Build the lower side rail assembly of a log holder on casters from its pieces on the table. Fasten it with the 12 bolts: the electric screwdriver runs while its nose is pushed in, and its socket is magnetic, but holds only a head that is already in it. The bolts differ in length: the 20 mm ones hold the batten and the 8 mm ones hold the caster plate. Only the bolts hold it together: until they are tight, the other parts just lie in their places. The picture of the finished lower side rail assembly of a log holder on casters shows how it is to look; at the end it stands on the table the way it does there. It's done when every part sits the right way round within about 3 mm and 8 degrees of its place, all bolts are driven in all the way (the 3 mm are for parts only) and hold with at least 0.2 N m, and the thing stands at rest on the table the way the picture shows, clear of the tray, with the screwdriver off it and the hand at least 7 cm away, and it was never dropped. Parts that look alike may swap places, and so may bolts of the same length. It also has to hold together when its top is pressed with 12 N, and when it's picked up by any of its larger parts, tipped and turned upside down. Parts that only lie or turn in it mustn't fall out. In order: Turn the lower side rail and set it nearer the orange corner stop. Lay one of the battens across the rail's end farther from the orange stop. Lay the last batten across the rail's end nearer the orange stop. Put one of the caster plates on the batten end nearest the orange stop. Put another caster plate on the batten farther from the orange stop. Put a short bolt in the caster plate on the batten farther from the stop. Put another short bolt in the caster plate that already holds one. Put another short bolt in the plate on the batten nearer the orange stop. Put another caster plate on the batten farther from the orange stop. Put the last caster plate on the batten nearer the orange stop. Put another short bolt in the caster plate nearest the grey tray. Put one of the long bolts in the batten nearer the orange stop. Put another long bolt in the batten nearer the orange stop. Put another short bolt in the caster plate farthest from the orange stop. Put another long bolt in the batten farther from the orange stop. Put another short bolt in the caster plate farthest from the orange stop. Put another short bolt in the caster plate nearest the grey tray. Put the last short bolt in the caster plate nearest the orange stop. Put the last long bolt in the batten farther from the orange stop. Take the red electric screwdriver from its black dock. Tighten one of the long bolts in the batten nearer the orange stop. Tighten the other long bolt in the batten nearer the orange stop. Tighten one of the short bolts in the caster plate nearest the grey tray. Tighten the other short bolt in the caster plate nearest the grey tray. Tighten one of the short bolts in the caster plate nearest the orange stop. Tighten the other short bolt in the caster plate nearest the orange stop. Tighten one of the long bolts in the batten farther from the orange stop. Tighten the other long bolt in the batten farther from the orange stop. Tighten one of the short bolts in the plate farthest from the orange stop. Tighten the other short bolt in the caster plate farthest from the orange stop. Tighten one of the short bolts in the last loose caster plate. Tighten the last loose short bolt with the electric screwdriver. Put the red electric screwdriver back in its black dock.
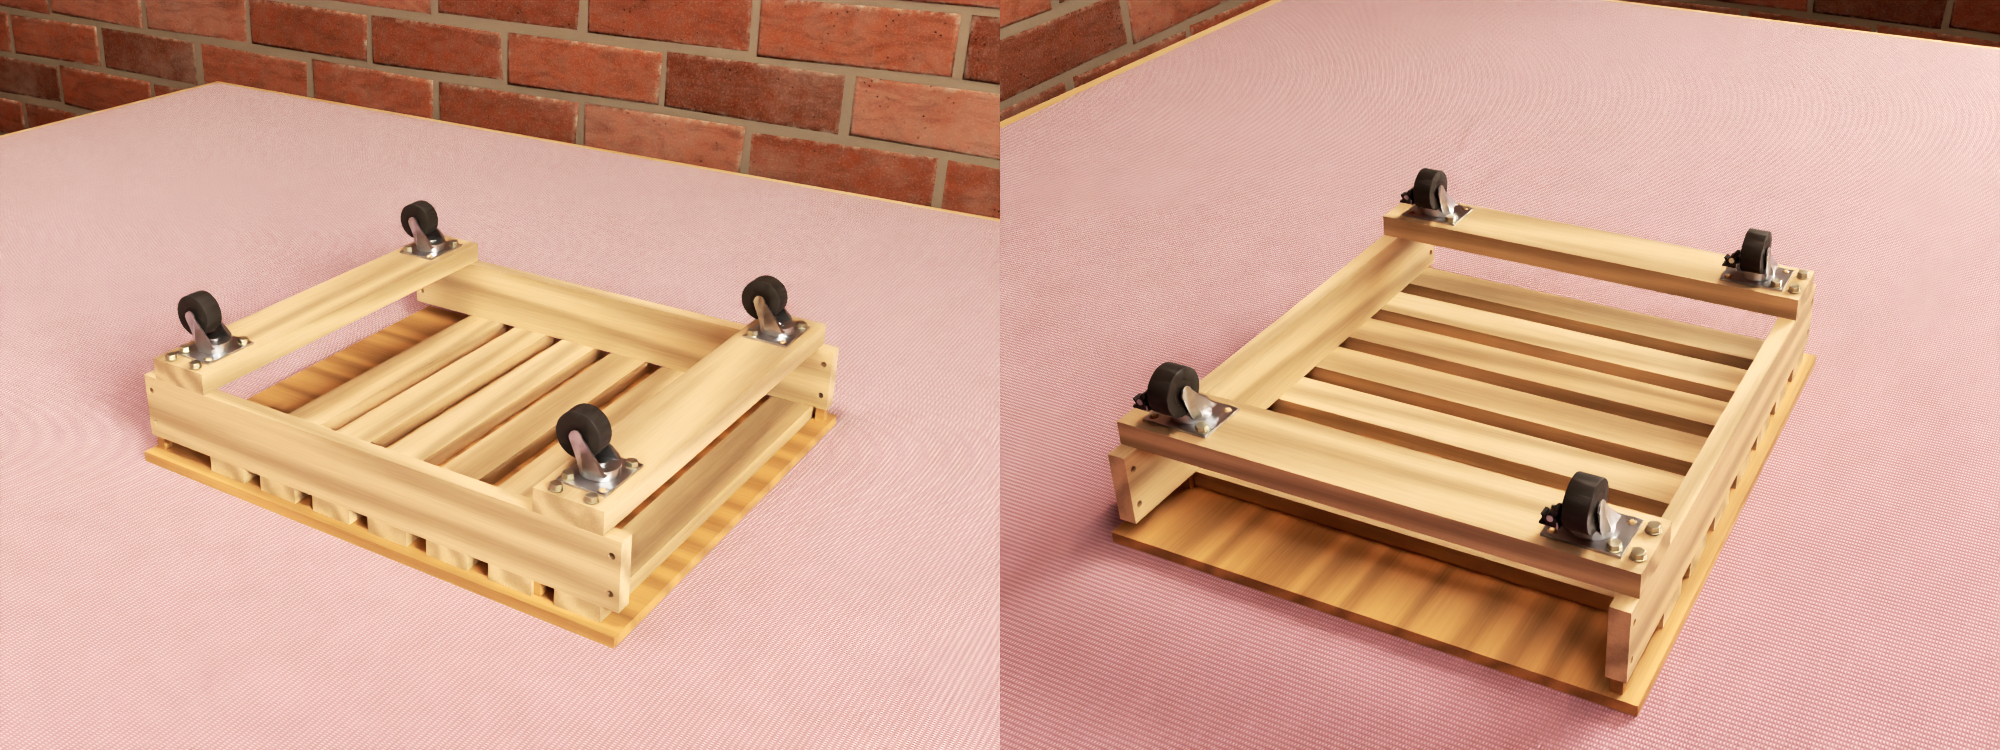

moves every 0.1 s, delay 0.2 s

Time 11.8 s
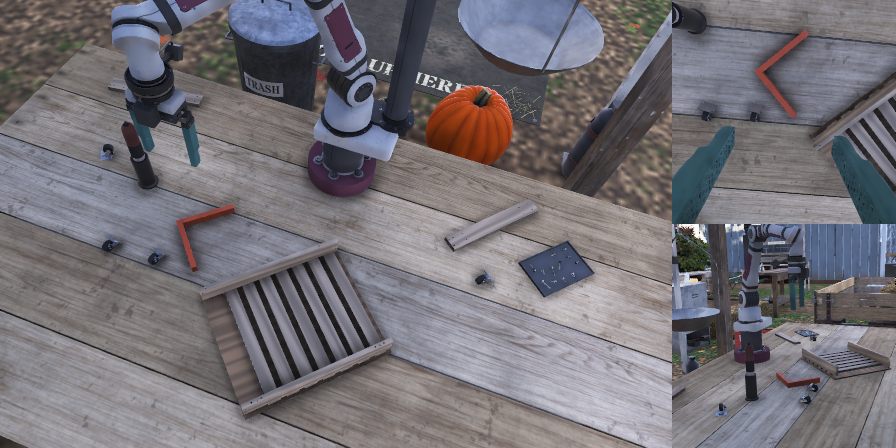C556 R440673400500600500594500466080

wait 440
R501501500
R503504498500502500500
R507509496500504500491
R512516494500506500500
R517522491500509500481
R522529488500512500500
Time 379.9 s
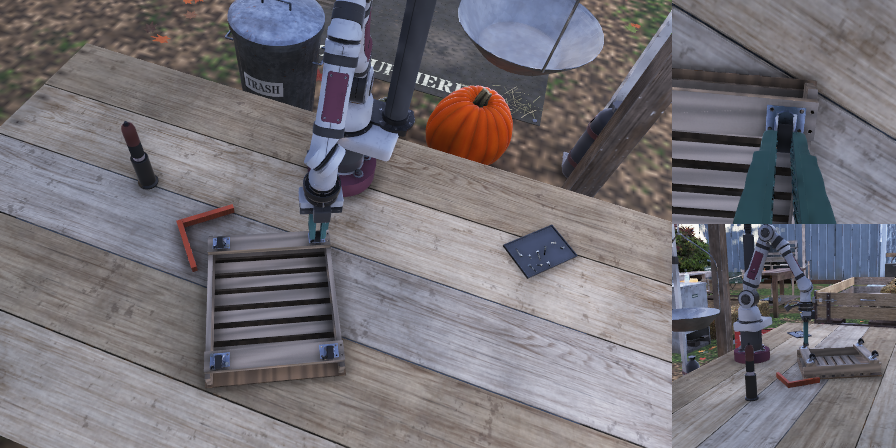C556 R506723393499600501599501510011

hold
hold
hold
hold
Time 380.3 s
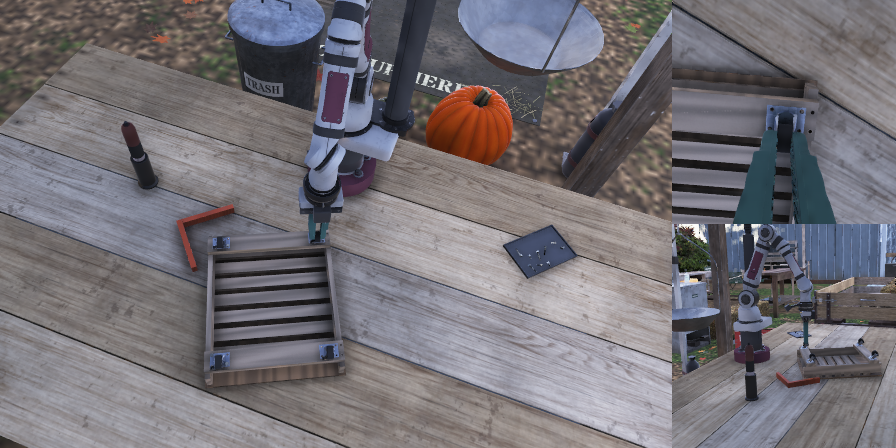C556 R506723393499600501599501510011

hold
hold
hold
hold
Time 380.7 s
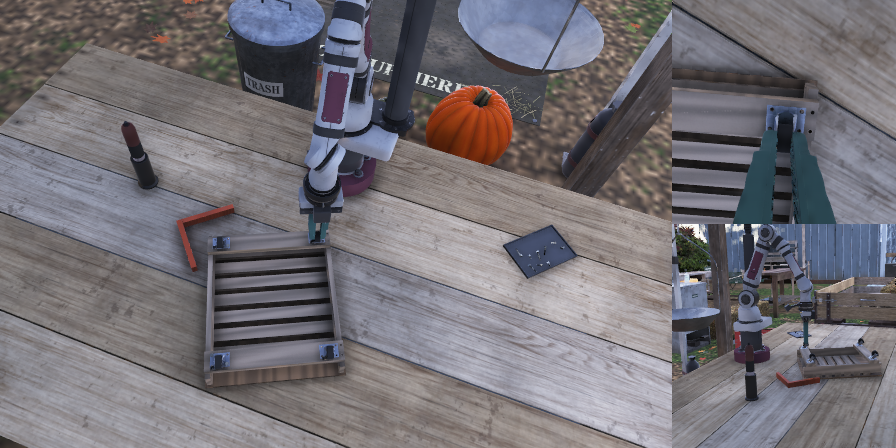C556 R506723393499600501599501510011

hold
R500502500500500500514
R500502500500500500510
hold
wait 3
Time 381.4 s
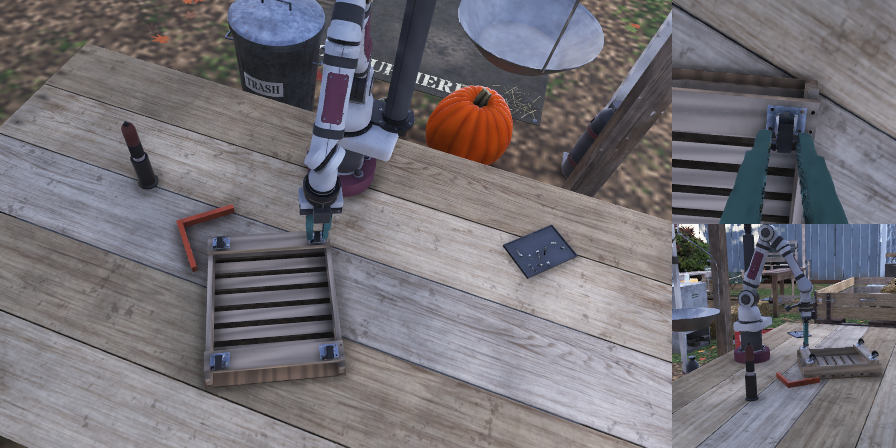C556 R506723393499600501599501510021

R500500500
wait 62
R500498500
R500496500
R500494500
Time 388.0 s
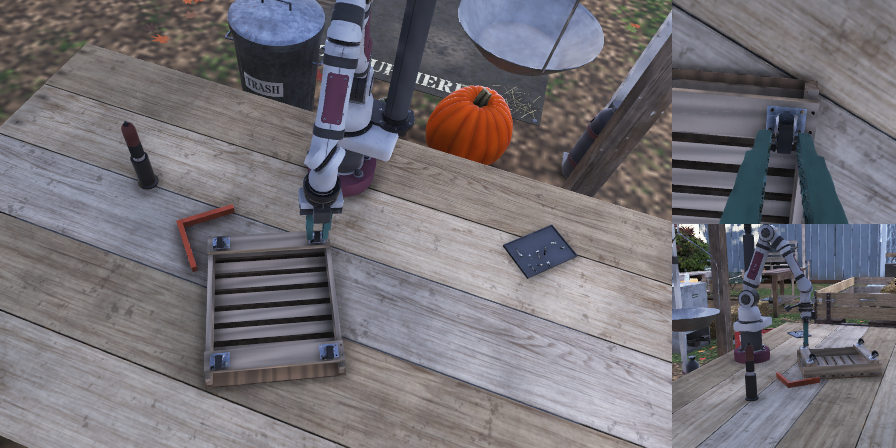C556 R506723393499600501599501510021

R501492500
R503491500
R505491500
R513493500500499500500
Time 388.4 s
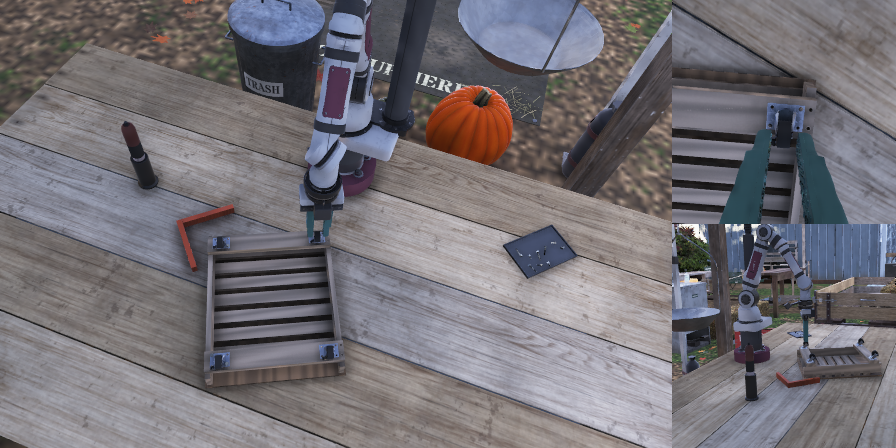C556 R506720393499600501599501510021

R523495499501498500503
R534496499501497500500
R543497500501497500497
R549498500501496500500
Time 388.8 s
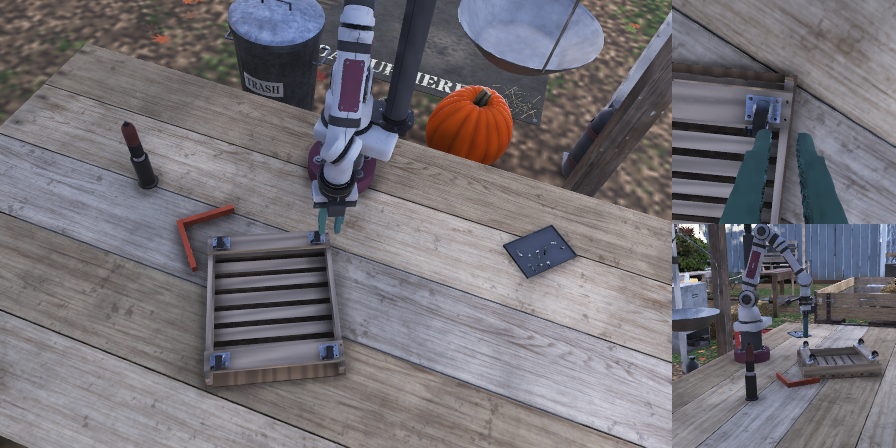C556 R514717393498600501599502512021

R553498499501495499492
R554500498501495499500
R554502499501495499500
R555503499501495499500
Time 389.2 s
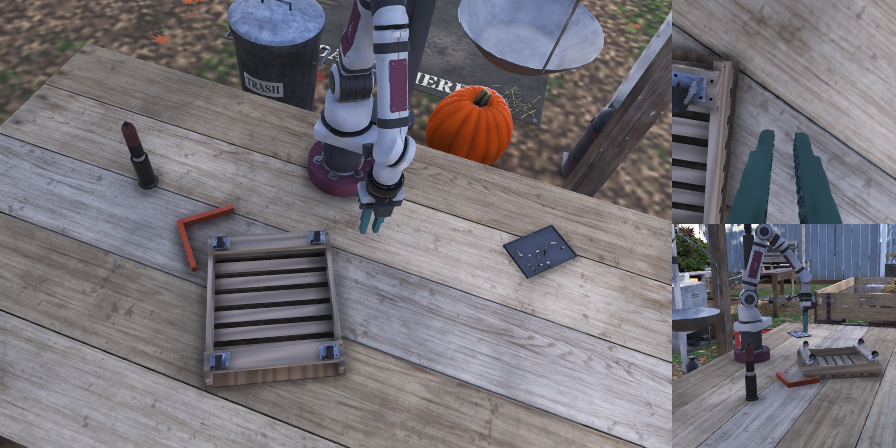C556 R535716393496600502598504519016

R555503499501496499497
R555504499500496499500
R556505500500495499500
R556507500501495499500
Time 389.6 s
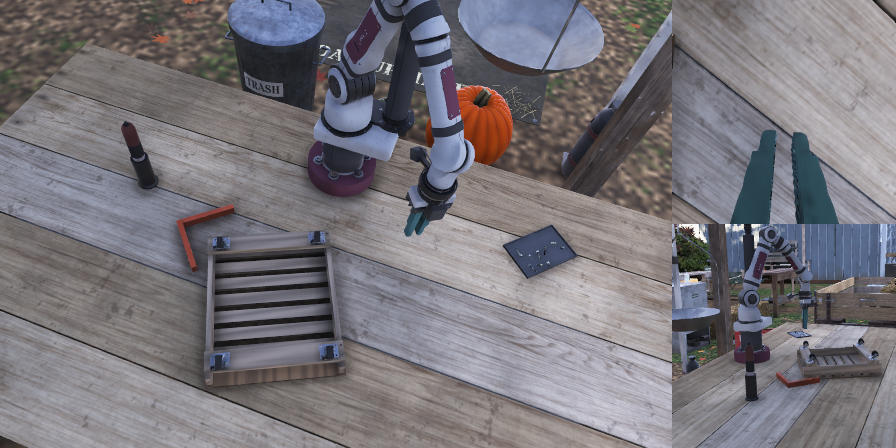C556 R559717394493600503597506525013

R555509499501495499497
R554510499500495499500
R553510499500496500500
R553510498500496500500
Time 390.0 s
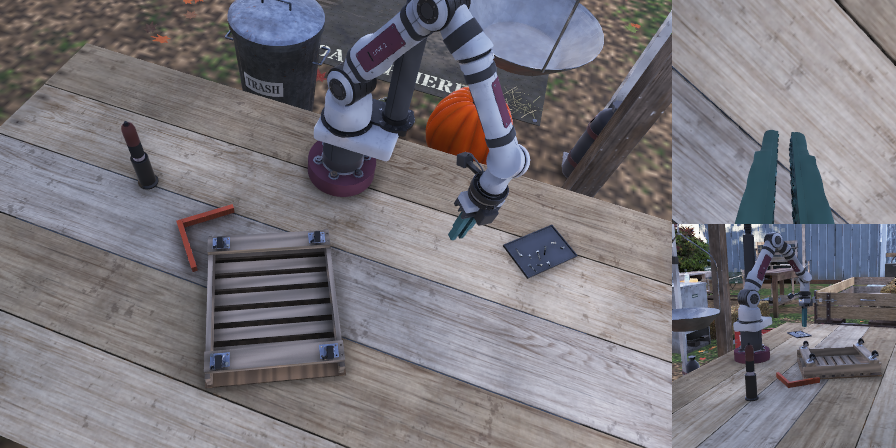C556 R583721394491600503594507532009

R553511498500495499500
R553512498500495499500
R553512498500495500500
R551513497500496500500
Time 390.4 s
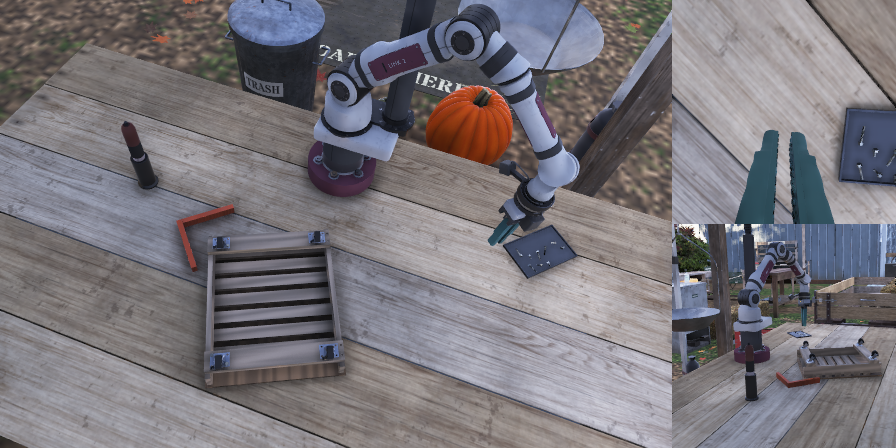C556 R606725394489599503592509538009

R549514497500496499500
R545513498500496499500
R540513498500496499500
R532512499
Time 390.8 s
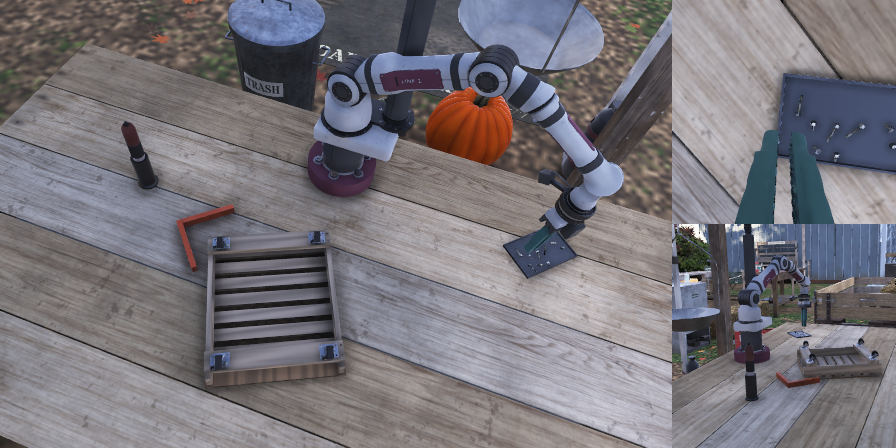C556 R627730394487599502589511544009

R524510499499498499500
R516507499
R510505500500499499500
R506503499
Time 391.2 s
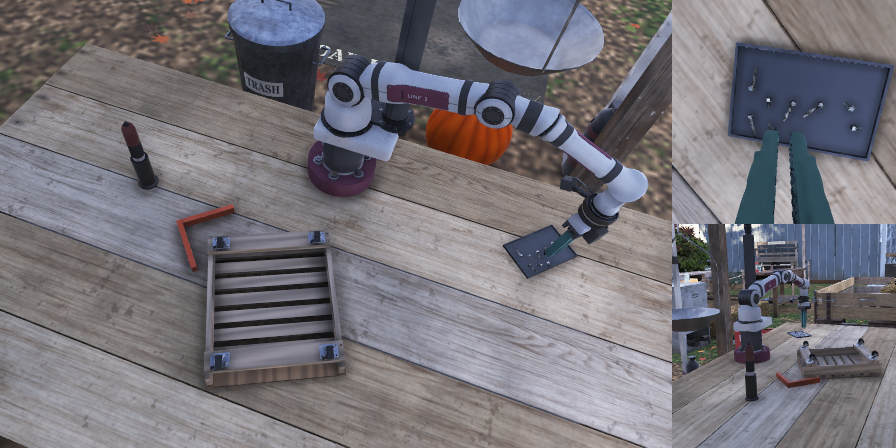C556 R639734395486599502587511547009

hold
hold
R500500500
hold
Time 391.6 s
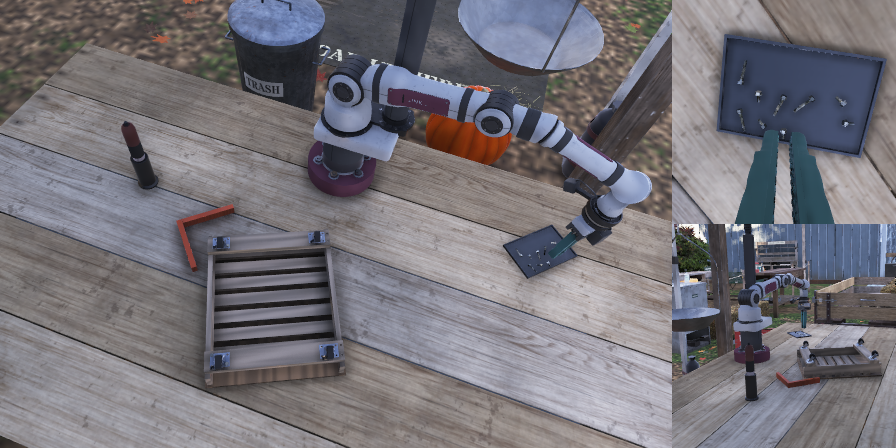C556 R641735395487599502587511548009

hold
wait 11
R500502500502500499500
R500506499506501496500
R499510497510502493500
